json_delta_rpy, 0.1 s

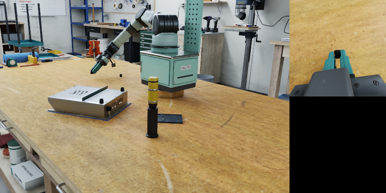R 134 -599 809, 73 0 -68, -2 -100 -2, 16. Camera 1094 1133 1217, -61 -74 -29, -77 63 1

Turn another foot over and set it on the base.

{"arm": {"position": {"x": 10.6, "y": 12.6, "z": 8.6}, "rotation": {"roll": 2.7, "pitch": 2.3, "yaw": -2.6}, "grip": 0.00}}
